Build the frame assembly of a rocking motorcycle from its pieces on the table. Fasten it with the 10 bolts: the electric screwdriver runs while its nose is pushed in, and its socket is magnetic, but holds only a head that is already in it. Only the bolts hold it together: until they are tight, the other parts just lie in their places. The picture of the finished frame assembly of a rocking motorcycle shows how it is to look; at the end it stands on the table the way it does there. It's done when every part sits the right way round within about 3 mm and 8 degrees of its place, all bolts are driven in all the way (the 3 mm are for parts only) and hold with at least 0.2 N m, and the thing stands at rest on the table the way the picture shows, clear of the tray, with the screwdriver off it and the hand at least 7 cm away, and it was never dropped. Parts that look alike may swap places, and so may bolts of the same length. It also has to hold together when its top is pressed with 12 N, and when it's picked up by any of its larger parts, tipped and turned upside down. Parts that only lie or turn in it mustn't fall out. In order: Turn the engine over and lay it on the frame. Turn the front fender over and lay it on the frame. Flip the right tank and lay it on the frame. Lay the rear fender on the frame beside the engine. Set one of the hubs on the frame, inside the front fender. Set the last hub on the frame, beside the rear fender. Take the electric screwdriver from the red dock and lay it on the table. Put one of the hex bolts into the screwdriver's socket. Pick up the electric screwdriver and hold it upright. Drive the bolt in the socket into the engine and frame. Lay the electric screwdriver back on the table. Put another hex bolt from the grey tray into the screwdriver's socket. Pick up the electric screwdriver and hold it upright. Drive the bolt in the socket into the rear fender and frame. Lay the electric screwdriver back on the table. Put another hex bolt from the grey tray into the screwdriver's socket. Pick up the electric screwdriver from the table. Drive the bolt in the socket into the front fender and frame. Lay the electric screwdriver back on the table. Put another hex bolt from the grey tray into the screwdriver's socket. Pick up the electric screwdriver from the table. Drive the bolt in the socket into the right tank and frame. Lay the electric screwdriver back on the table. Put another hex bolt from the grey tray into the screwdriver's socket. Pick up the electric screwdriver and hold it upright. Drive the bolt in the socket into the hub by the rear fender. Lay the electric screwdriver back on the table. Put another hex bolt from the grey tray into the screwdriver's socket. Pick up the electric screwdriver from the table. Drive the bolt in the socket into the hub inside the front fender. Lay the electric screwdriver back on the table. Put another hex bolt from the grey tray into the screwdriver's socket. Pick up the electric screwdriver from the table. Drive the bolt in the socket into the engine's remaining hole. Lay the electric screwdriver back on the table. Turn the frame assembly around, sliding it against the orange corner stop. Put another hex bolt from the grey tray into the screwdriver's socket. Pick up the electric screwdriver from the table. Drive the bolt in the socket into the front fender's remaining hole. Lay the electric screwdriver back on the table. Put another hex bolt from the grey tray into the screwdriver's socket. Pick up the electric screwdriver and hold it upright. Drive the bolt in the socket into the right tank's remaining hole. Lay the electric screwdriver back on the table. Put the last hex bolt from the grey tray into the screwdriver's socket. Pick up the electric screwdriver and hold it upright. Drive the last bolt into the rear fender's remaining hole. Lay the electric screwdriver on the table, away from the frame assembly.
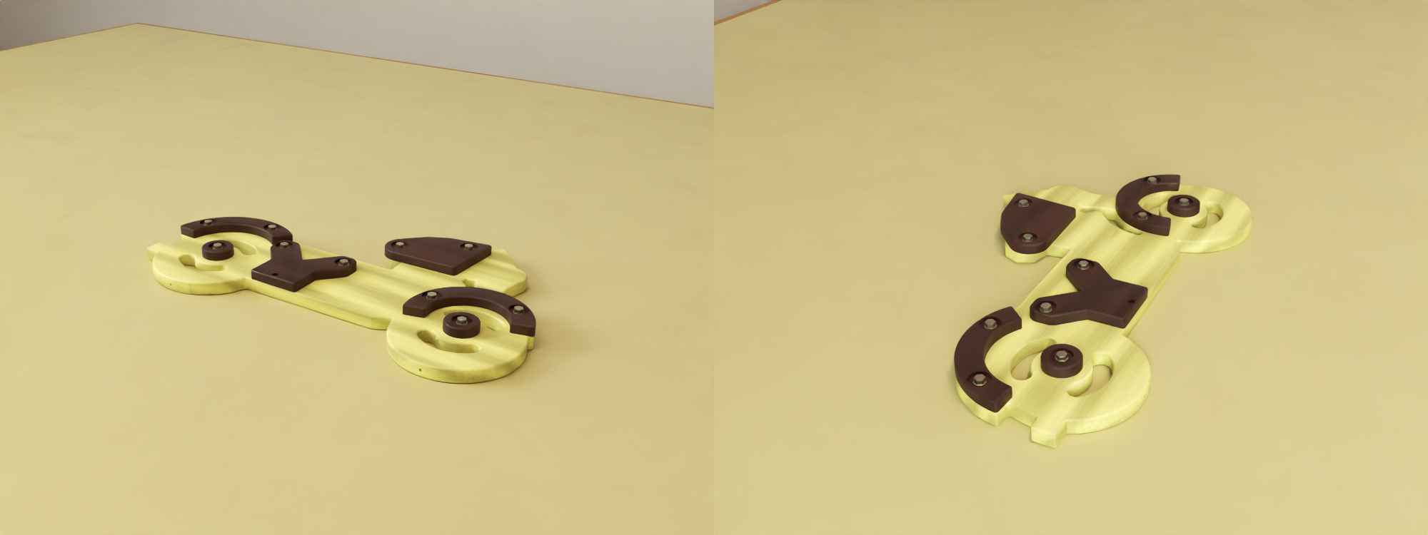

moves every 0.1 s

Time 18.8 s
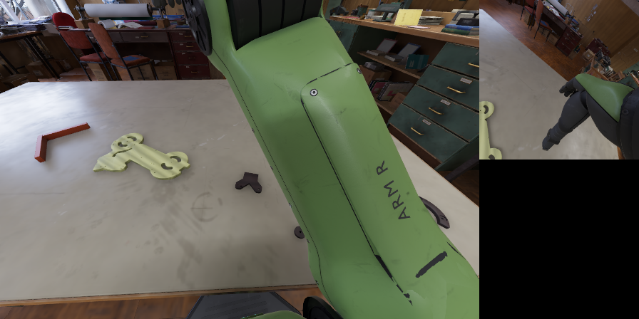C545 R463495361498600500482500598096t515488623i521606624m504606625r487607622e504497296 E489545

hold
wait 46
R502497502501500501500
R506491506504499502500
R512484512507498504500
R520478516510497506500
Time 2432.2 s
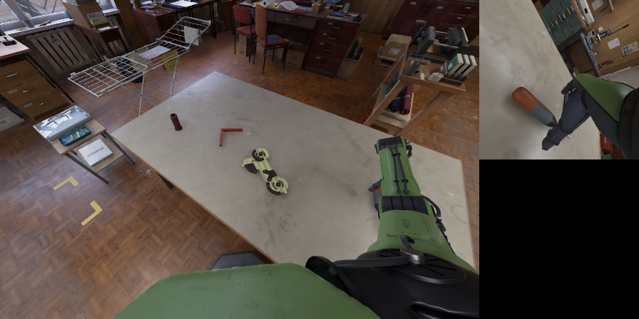C554 R655650320487593466591498459072t515488623i515606624m506543574r490540566e603596281 E495554

R509501491499503499500 B500500476
R519502481498505499500 B500500459
R527503473497507500500 B500500445
R528502471498508500500 B500500435
R523502473498507500500 B500500428
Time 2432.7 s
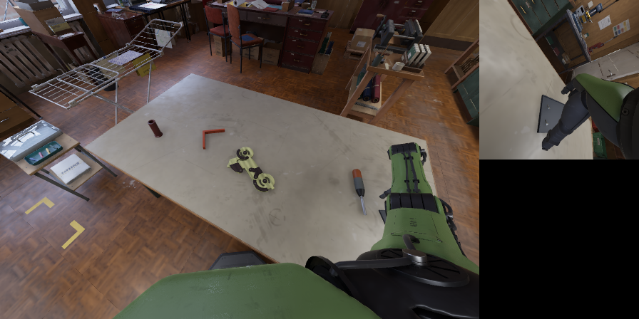C554 R664651310484592464587495451072t515488623i515606624m506543574r490540566e606592282 E495554

R517501479499505500500 B500500426
R510501488 B500500428
R502500497 B500500434
R494499507500499500500 B500500444
R487498516501497499500 B500500457
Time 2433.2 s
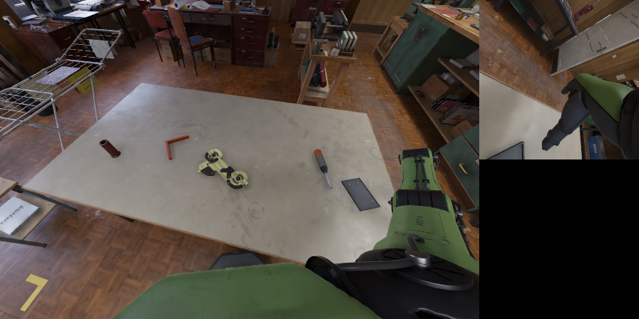C554 R668651306482592464585496447072t515488623i515606624m506543574r490540566e607589282 E495554

R480497524501494499500 B500500472
R474497528502492499500 B499500488
R472497528502492500500 B492500498
R476497523502494501500 B478500502
R485498513502496501500 B462500501
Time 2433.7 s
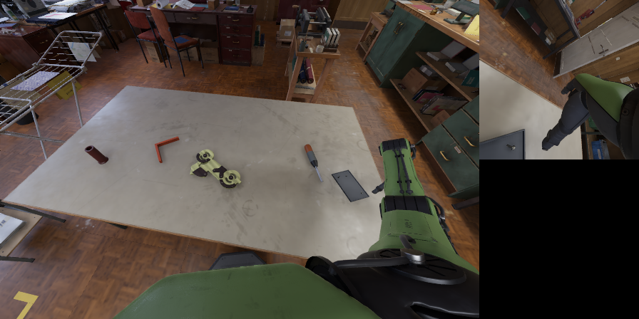C554 R656650317487593465591496458072t515488623i515606624m506543574r490540566e604595279 E495554

R493498503 B450500500
B444500500
B442500500
R500500502 B445500500
B454500500
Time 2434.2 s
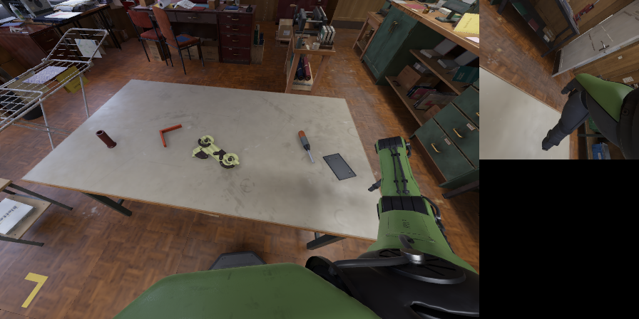C554 R654650320487593466591497459072t515488623i515606624m506543574r490540566e603596281 E495554

B467500500
B483500500
R499501504 B496500503
R496501507500499500500 B501500510
R491500509501497500500 B501500520
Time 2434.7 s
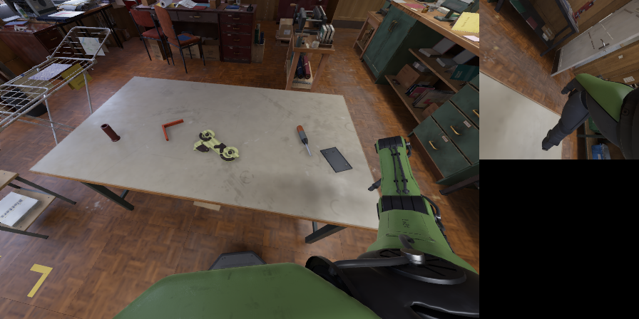C554 R654650321487593467591498459072t515488623i515606624m506543574r490540566e602596282 E495554

R486498511502496501500 B500500530
R483497513502496501500 B500500539
R483498515502496502500 B500500546
R484499515502495502500 B500500554
R485499514502496502500 B500500561
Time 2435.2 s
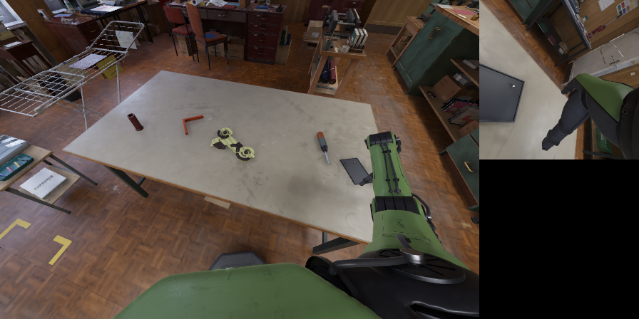C554 R647649327487594469594501466072t515488623i515606624m506543574r490540566e599598284 E495554

R486498512503496501500 B500500568
R486498511502497501500 B500500573
R488499510502497502500 B500500578
R490500509502497502500 B500500581
R492500507 B500500584
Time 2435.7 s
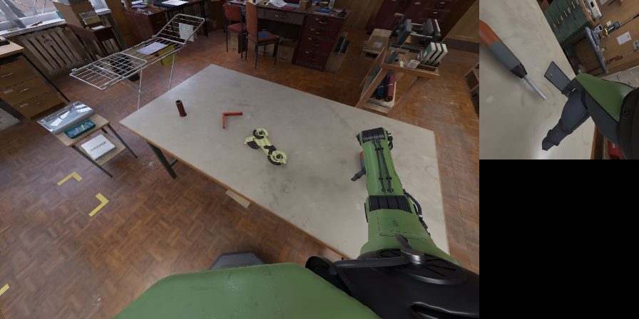C554 R640649333487595472596505472072t515488623i515606624m506543574r490540566e598600283 E495554

R493499505501498501500 B500500585
R496499504 B500500585
R498500502 B500500585
B500500582
R501500498 B500500580
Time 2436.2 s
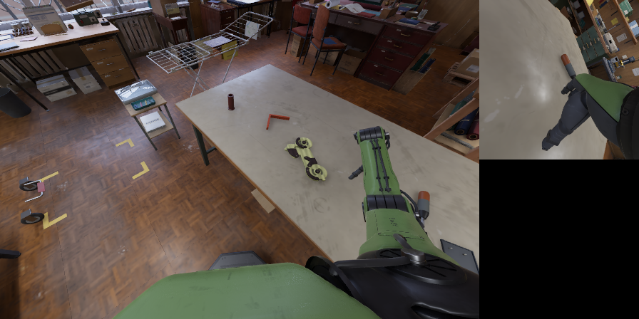C554 R638649335486595472596506474072t515488623i515606624m506543574r490540566e597600284 E495554

R504500496500501499500 B500500576
R506500495499502499500 B500500570
R508500493499503499500 B500500564
R510500492499503499500 B500500557
R511500490498503498500 B500500550
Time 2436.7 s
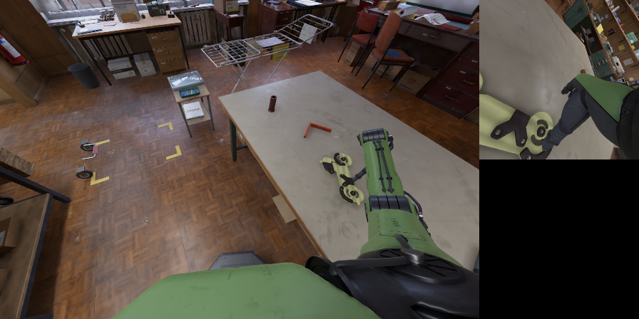C554 R641649332487595471595504471072t515488623i515606624m506543574r490540566e598599283 E495554

R512500489498503498500 B500500542
R514501487498504498500 B500500534
R515501487498504498500 B500500525
R516501485497504498500 B500500515
R518501484497505499500
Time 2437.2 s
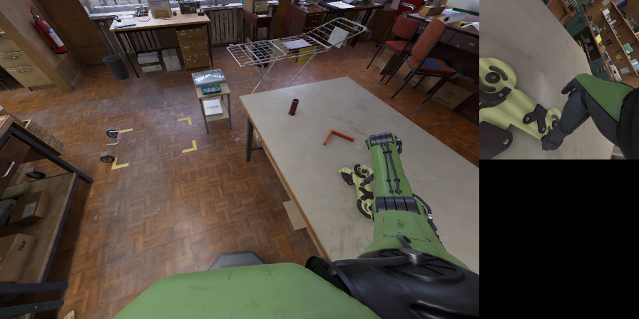C554 R649649325488594468593500464072t515488623i515606624m506543574r490540566e601598281 E495554

R517501484498505499500
R513501488498503499500
R508501492499502499500
hold
R500499499
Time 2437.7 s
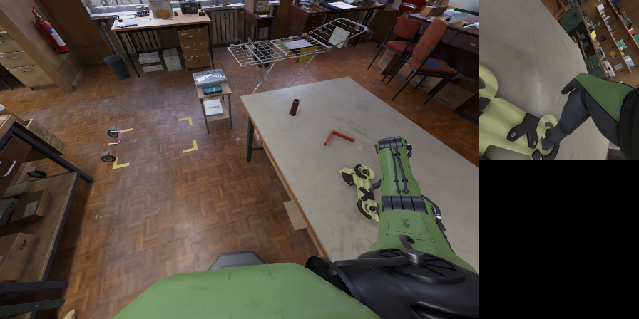C554 R655650320487593466591498459072t515488623i515606624m506543574r490540566e603596281 E495554

hold
hold
hold
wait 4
R498502501500499500500t500511502i500494502
R494507502501497498500t500516501i500489502
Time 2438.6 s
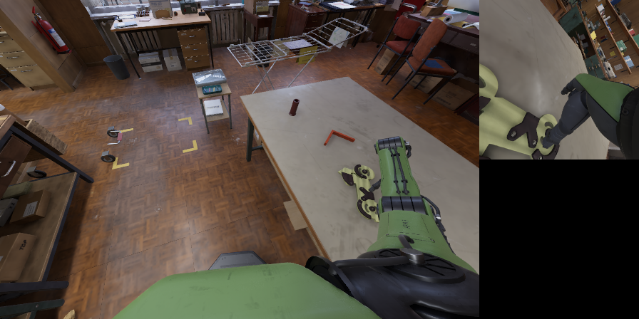C554 R654650320488593466592497460064t515494624i515602625m506543574r490540566e603596281 E495554

R488512504502494497500t500515498i500488501
R483516504502492497500t500510493i500489497
R483518503503493498500t500511486i500490491
R488517501502495499500t500510485i500487482
R494513500t500506496i500496497
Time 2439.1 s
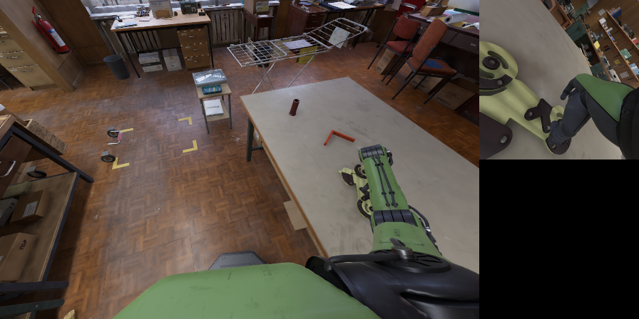C554 R648658322495595469595495470035t516513612i515582616m506543574r490540566e601603275 E495554

R497506501501499500500t499504500i500494496m500500497r500500497
R499502501t500504500i501494498
Ri501493494m500500497r500500497
Ri500498497m500500497r500500497
Rm500500497r500500497
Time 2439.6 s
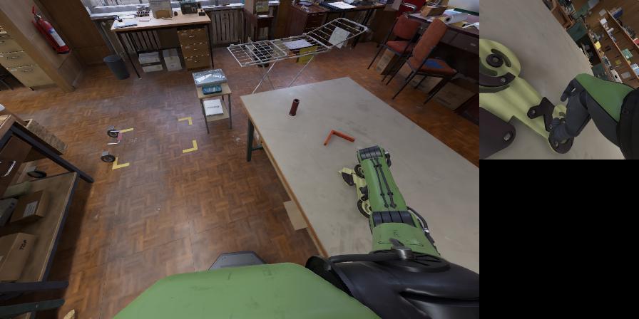C554 R647659322496595470595495470025t516519610i516574610m506544570r490540562e600604274 E495554

Rt500498497i500503497m501500500r500500499
Rt500497497i500504497m500500505r500500505
hold
hold
hold
Ri500500501
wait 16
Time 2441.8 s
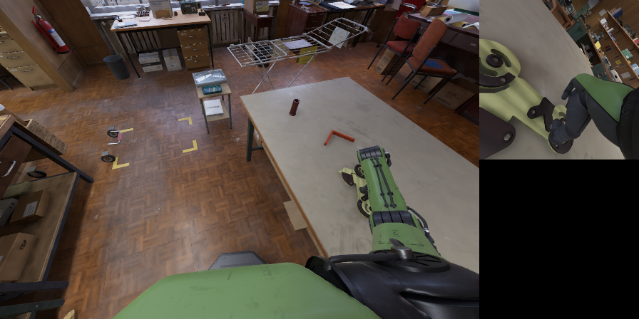C554 R647659322496595470595495470030t516516607i516578608m506544574r490540566e600604274 E495554

R500502501
R501509504502500501500
R501515506503499502500
R501517506503499502500
R501514504502500502500
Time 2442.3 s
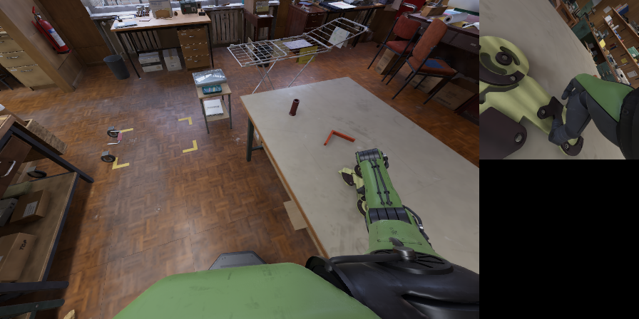C554 R648665324493596473596499471030t516516607i516578608m506544574r490540566e598604276 E495554

R501508501501500501500
R500503500
hold
Rt501505500i500496500
hold
Rt501504500i500498500
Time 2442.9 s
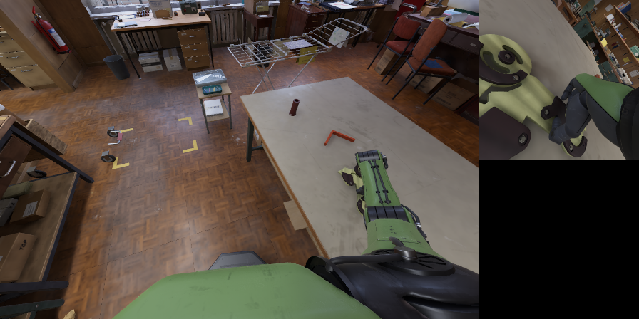C554 R648667324492596473596500471026t516519607i516575608m506544574r490540566e598604278 E495554

Rt501504499i501495498m500500499r500500499
Rt501508498i501491497m500500497r500500497
Rt501511497i502489496
Rt501514496i502488496m500500497r500500497
Rm500500497r500500497
